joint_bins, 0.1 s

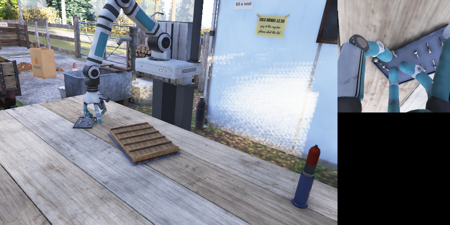R joints 7 45 115 0 20 30, 512 -52 785, 0 0 -100, 80 -60 0, 20, tips 0 -18 133, 113 -36 129, 11 15 132, -10 15 133, -111 -36 131. Torso joints 716. Base. Camera 1206 1059 1293, -72 -60 -34, -65 75 5

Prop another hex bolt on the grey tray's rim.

133 126 127 128 131 115 33 128 128 128 128 128 128 128 128 128 128 128 128 128 128 128 128 128 128 128
